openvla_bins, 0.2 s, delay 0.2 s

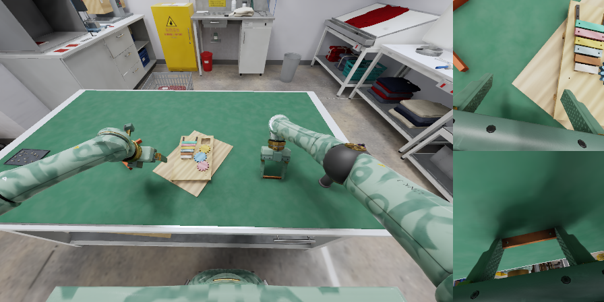R 196 104 650, -5 97 26, 100 7 -5, 77. L -303 35 606, 1 24 97, 100 2 -2, 102. Base. Head 0 50. Camera 579, 0 -65 -76

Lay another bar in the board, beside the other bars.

127 113 110 128 128 128 156 128 128 128 128 128 128 237 128 128 128 128 128
